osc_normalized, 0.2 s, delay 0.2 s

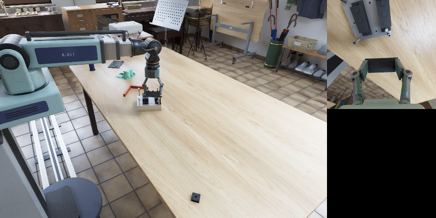R 568 -119 913, -4 -6 -100, 80 -60 0, 66. Base. Camera 91 -935 1428, 46 70 -55, 84 -55 1

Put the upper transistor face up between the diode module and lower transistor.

[0.020, 0.043, 0.000, 0.035, -0.015, 0.207, -0.16, 0.000, 0.000, 0.000]
